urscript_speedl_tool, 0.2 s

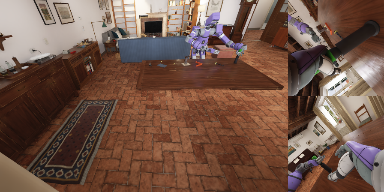R 1128 616 1958, 95 25 17, 17 -1 -98, 69, tips 15 5 124, 21 89 125, 4 89 125, -13 90 122. L 1431 659 1841, -23 16 -96, 96 -15 -25, 1, tips 17 -34 125, 17 -58 127, 6 -43 92, -10 -38 81. Base. Camera 1571, -3 59 81, 100 5 0

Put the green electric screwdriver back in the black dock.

speedl(in_tool([0.000, 0.000, 0.000, 0.00, 0.00, 0.00]), a=5) # right
rq_move(71) # right
set_thumb([0.000, 0.000, 0.000]) # right
set_index([0.000, 0.000, 0.000]) # right
set_middle([0.000, 0.000, 0.000]) # right
set_ring([0.000, 0.000, 0.000]) # right
speedl(in_tool([0.000, 0.000, 0.000, 0.00, 0.00, 0.00]), a=5) # left
rq_move(16) # left
set_thumb([-0.002, 0.111, -0.022]) # left
set_index([0.021, -0.095, -0.017]) # left
set_middle([-0.002, -0.168, 0.043]) # left
set_ring([-0.007, -0.270, 0.101]) # left
set_base([0.000, 0.000, 0.00])
